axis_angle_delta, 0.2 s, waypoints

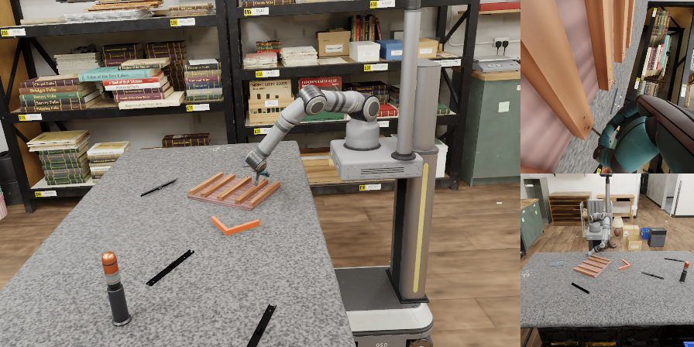R 456 -56 48, -58 -50 -64, 65 -76 0, 0, tips 15 34 90, 16 44 91, 5 36 58. Base. Camera 436 1713 743, 2 -93 -36, -100 0 -6

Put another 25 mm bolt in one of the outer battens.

position: 0.0 0.0 -0.3; thumb: 0.0 0.1 -0.1; index: 0.0 -0.1 0.0; middle: 0.0 0.0 0.1
base: 0.0 0.0 0.0
